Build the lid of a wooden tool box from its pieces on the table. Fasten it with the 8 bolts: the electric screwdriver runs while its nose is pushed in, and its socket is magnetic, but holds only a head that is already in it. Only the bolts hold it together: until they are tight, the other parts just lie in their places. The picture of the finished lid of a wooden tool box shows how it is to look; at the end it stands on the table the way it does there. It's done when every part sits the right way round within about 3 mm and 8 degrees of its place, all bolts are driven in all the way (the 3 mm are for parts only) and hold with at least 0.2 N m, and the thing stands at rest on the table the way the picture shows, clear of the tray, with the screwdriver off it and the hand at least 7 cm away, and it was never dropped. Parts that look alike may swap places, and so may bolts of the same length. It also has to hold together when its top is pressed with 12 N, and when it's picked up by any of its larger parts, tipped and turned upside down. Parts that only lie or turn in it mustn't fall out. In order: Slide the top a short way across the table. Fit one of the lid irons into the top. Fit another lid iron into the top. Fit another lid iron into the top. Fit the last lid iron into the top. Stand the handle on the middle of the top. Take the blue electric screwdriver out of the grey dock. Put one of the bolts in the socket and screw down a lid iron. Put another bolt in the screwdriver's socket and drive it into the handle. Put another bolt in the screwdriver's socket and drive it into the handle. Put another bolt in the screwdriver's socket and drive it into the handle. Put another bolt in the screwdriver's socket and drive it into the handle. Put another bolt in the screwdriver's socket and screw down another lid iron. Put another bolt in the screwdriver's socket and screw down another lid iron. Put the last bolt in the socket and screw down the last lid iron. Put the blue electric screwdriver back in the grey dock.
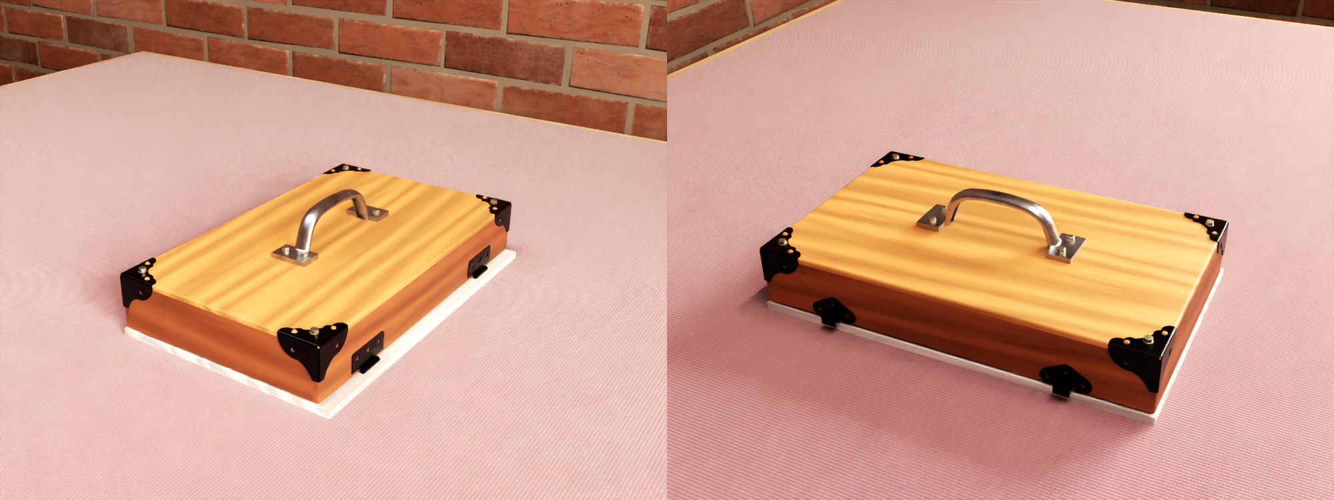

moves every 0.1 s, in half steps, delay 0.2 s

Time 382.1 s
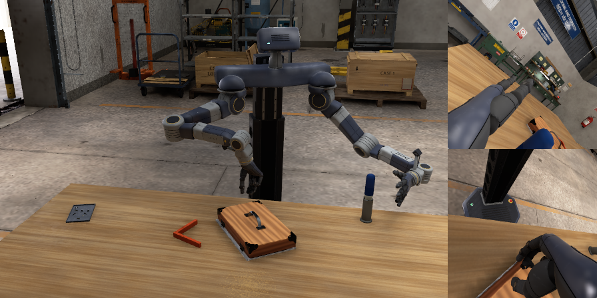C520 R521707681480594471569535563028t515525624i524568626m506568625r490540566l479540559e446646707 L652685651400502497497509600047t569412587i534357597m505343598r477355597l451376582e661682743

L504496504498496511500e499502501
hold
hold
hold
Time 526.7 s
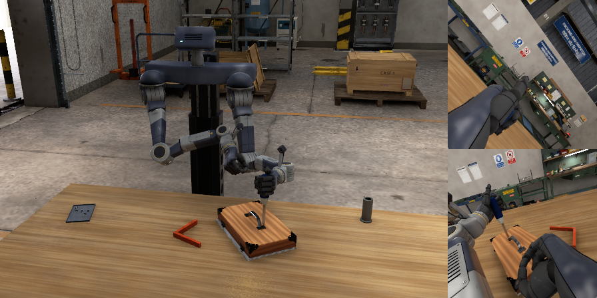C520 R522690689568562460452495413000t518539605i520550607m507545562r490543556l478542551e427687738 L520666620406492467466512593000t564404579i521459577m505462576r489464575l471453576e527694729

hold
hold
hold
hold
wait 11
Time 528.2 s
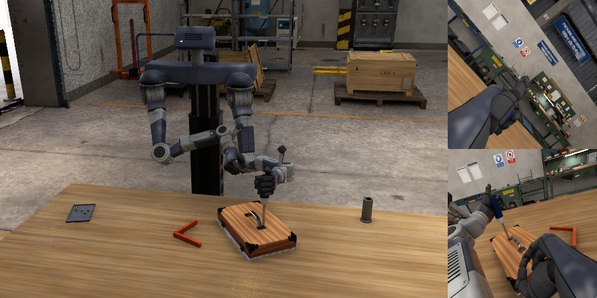C520 R522690689568562460452495413000t518539605i520550607m507545562r490543556l478542551e427687738 L520666620406492467466512593000t564404579i521459577m505462576r489464575l471453576e527694729

hold
hold
hold
hold
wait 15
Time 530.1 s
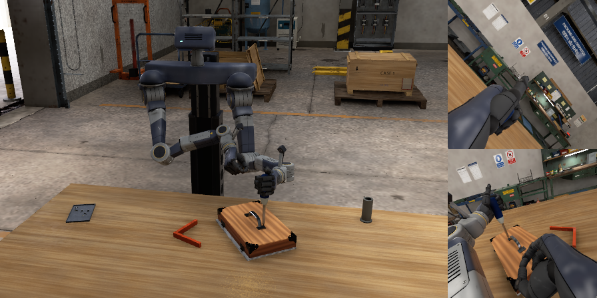C520 R522690689568562460452495413000t518539605i520550607m507545562r490543556l478542551e427687738 L520666620406492467466512593000t564404579i521459577m505462576r489464575l471453576e527694729

hold
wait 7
L496498504
L496500504
L497500503
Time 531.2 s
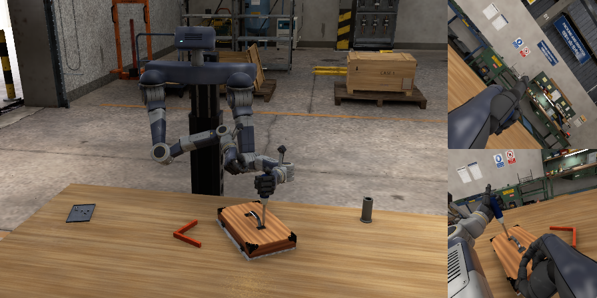C520 R522690689568562460452495413000t518539605i520550607m507545562r490543556l478542551e427687738 L520666620406492467466512593000t564404579i521459577m505462576r489464575l471453576e527695729

L499500501
L499502501
L497502503
hold
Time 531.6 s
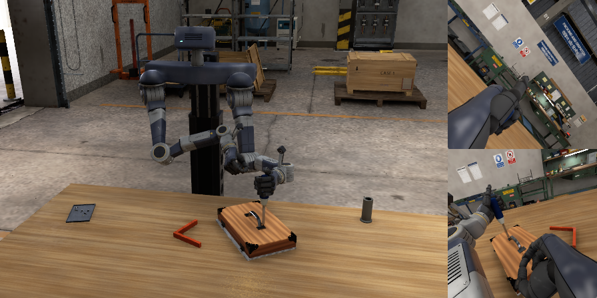C520 R522690689568562460452495413000t518539605i520550607m507545562r490543556l478542551e427687738 L520667620406492467466512593000t564404579i521459577m505462576r489464575l471453576e527695729

L499500504
hold
L499500501
hold
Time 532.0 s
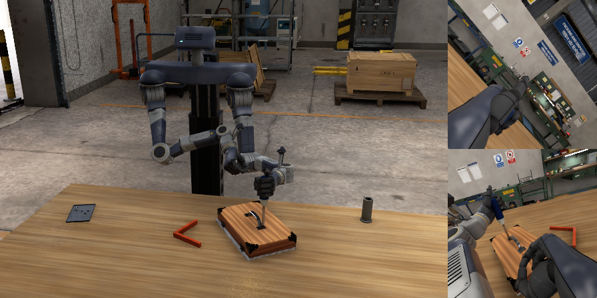C520 R522690689568562460452495413000t518539605i520550607m507545562r490543556l478542551e427687738 L520668620406492467466512593000t564404579i521459577m505462576r489464575l471453576e526695730

L497496503
hold
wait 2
L497498503
L497502503
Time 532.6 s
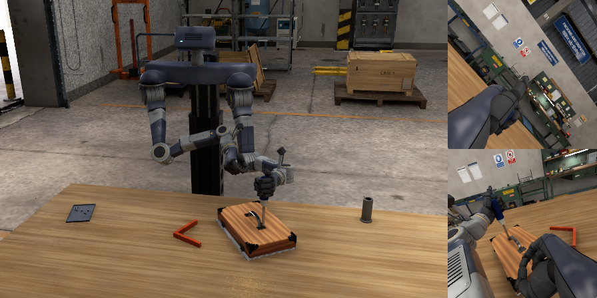C520 R522690689568562460452495413000t518539605i520550607m507545562r490543556l478542551e427687738 L520668620406492467466512593000t564404579i521459577m505462576r489464575l471453576e526695729

L499504501
L500504503
L499504504
L497506503
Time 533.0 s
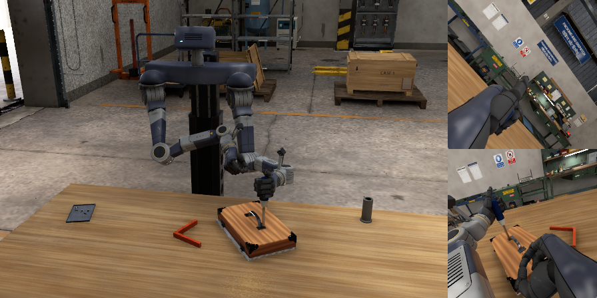C520 R522690689568562460452495413000t518539605i520550607m507545562r490543556l478542551e427687738 L520669620406492467466512593000t564404579i521459577m505462576r489464575l471453576e526695729

L499508501
hold
hold
L499506501
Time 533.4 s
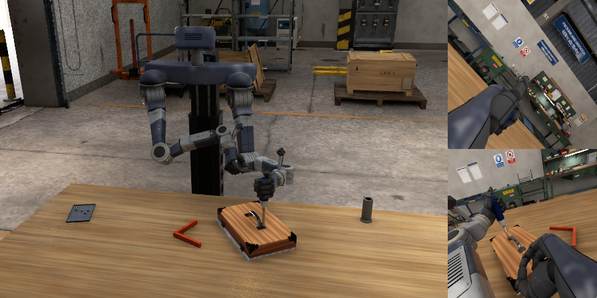C520 R522690689568562460452495413000t518539605i520550607m507545562r490543556l478542551e427687738 L520670620406493467466513593000t564404579i521459577m505462576r489464575l471453576e526695730

hold
hold
L500506503
hold
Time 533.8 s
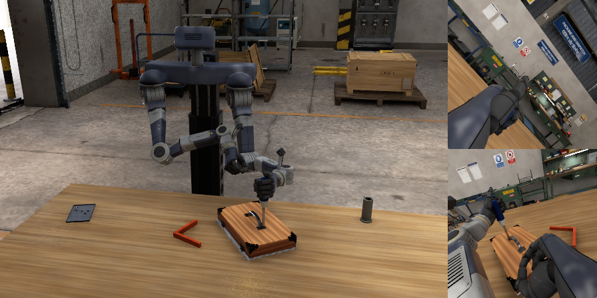C520 R522690689568562460452495413000t518539605i520550607m507545562r490543556l478542551e427687738 L520670620406493467466513593000t564404579i521459577m505462576r489464575l471453576e526695730

L500508503
hold
hold
Li500500494
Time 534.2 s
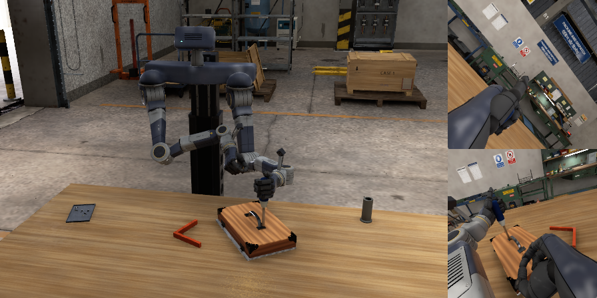C520 R522690689568562460452495413000t518539605i520550607m507545562r490543556l478542551e427687738 L520670620406493467466513593000t564404579i521459577m505462576r489464575l471453576e526695730

hold
hold
hold
hold
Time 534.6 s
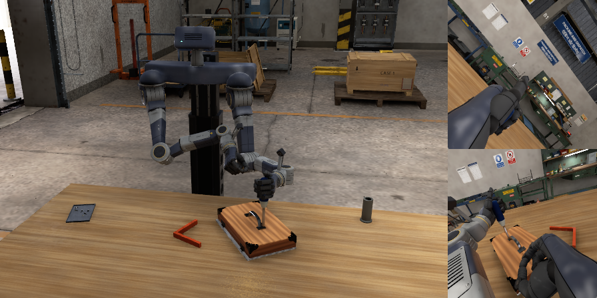C520 R522690689568562460452495413000t518539605i520550607m507545562r490543556l478542551e427687738 L520670620406493467466513593000t564404579i521459577m505462576r489464575l471453576e526695730

hold
L499508501
hold
hold
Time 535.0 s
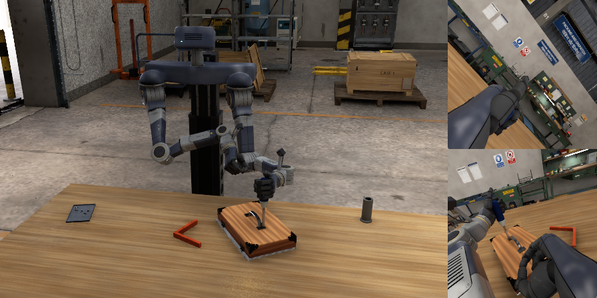C520 R522690689568562460452495413000t518539605i520550607m507545562r490543556l478542551e427687738 L520670620406493467466513593000t564404579i521459577m505462576r489464575l471453576e526695730

hold
hold
hold
L500508503
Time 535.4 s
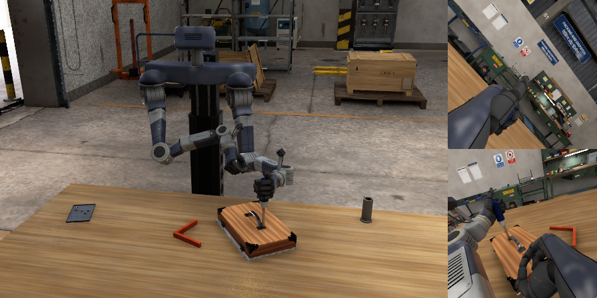C520 R522690689568562460452495413000t518539605i520550607m507545562r490543556l478542551e427687738 L520670620406493467466513593000t564404579i521459577m505462576r489464575l471453576e526695730

hold
hold
hold
L501508501
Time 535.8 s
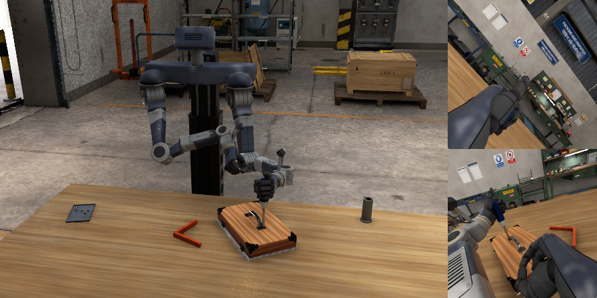C520 R522690689568562460452495413000t518539605i520550607m507545562r490543556l478542551e427687738 L520670620406493467466513593000t565404579i521459577m505462576r489464575l471453576e526695730

hold
L500508503
hold
hold
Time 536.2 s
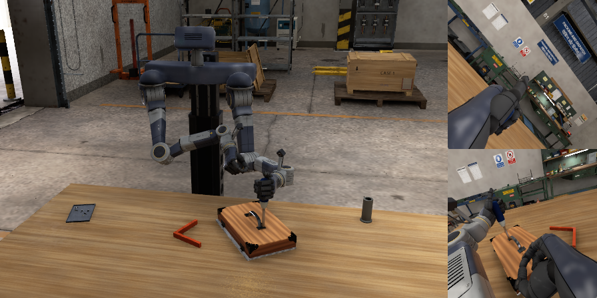C520 R522690689568562460452495413000t518539605i520550607m507545562r490543556l478542551e427687738 L520671620406493467466513593000t565404579i521459577m505462576r489464575l471453576e526695730

L500508500
hold
L500508503
L500508503
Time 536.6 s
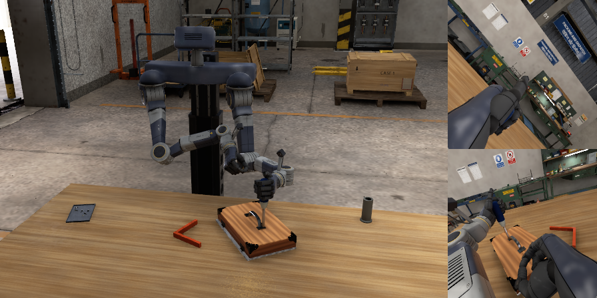C520 R522690689568562460452495413000t518539605i520550607m507545562r490543556l478542551e427687738 L520671620406493467466513593000t565404579i521459577m505462576r489464575l471453576e526695730

hold
hold
hold
hold
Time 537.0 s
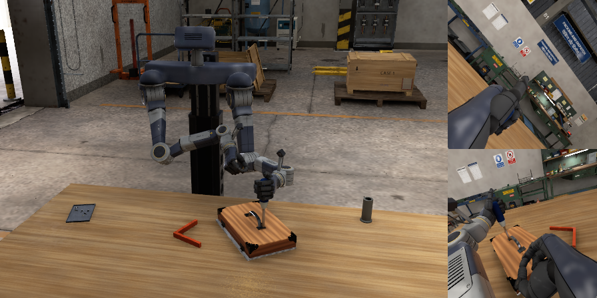C520 R522690689568562460452495413000t518539605i520550607m507545562r490543556l478542551e427687738 L520671620406493467466513593000t565404579i521459577m505462576r489464575l471453576e526695730

hold
hold
hold
hold
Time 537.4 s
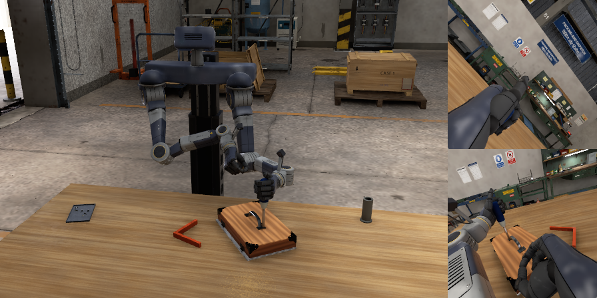C520 R522690689568562460452495413000t518539605i520550607m507545562r490543556l478542551e427687738 L520671620406493467466513593000t565404579i521459577m505462576r489464575l471453576e526695730

L500508503
hold
L499508501l500501498
hold
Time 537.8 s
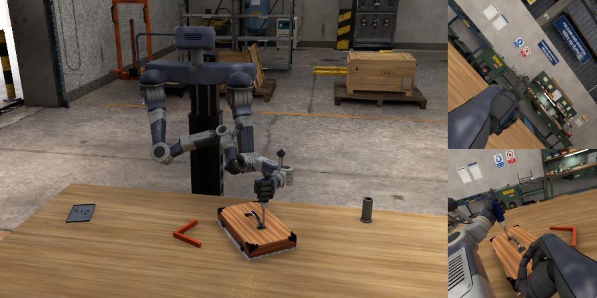C520 R522690689568562460452495413000t518539605i520550607m507545562r490543556l478542551e427687738 L520671620406493467466513593000t565404579i521459577m505462576r489464575l471453576e526695730

hold
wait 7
Le487498494
hold
R499500501 L499504501
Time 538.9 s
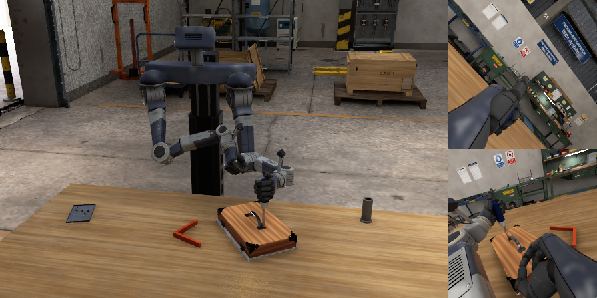C520 R522690689568562460452495413000t518539605i520550607m507545562r490543556l478542551e427687738 L520671620406493467466513593000t565404579i521459577m505462576r489464575l471453576e525695729

L500500503
L500496500500496500500
L501494499500490500500
L501492499500490500500
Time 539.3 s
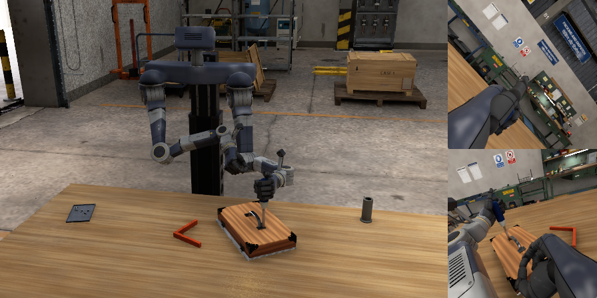C520 R522690689568562460452495413000t518539605i520550607m507545562r490543556l478542551e427687738 L520670620406493467466513593000t564404579i521459577m505462576r489464575l471453576e524695729

L501488501
L497486506499504499500
L496484507499510499500
L497488506
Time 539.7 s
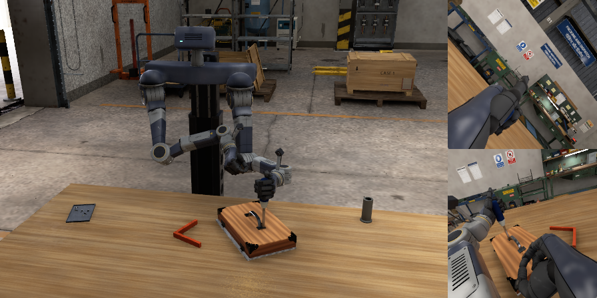C520 R522690689568562460452496413000t518539605i520550607m507545562r490543556l478542551e427687738 L521669619408492462462512591000t564404579i521460577m505462576r489464575l471453576e524695730

L499490501500498497500
L499494501
L497496503500498500500
hold
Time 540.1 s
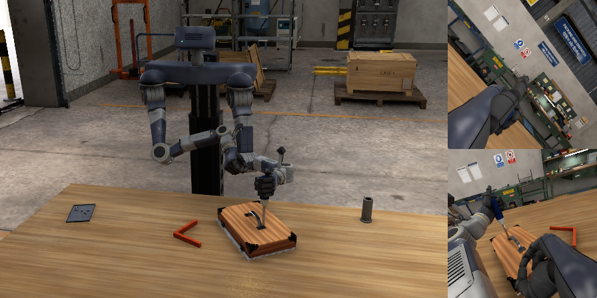C520 R522690689568562460452495412000t518539605i520550607m507545562r490543556l478542551e427687738 L520668619407492465464513592000t564404579i521460577m505462576r489464575l471453576e524695729

L497496503
hold
hold
hold
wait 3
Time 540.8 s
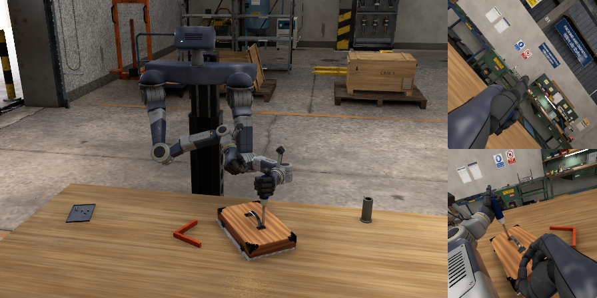C520 R522690689568562460452495413000t518539605i520550607m507545562r490543556l478542551e427687738 L520667619407491464463512592000t564404579i521460577m505462576r489464575l471453576e524695729

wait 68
R487500502501502501500t500503499i500497499m500500501r500500501 L497488503
R469502502502506504500t500502500i500501500m500500504r500499504l500499501 L497472503
R449506500503508505500t500498501i499506501m500500506r500498508l501498505 L493458505
R435508498506510508500t500497501i499508501m500499506r500498505l501498508 L486452509500502497500
R420510496506512511500t500494501i499508501m500499504 L471456517501506499500
R408512495506514511500t500496500m500500503r500500502e459518519 L453462528501508499500
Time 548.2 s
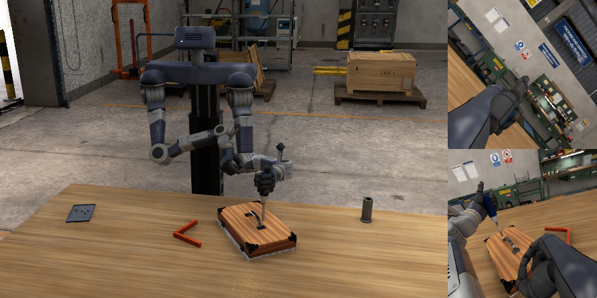C520 R514692688564565458448496415000t517539606i519553607m507545567r490541561l479540554e423690741 L520662619407492464463512592000t564404579i521460577m505462576r489464575l471453576e524694728

R402514496508516512500t500496500i499503500r500500502 L438470536501510499500
R399514496508518512500t500498500m500500502l500500501 L431472541500512500500
R401516494509518514500i500501500m500500502r500500502 L427474542501514501500
R399516493511516512500e464514532 L426476544503516500500
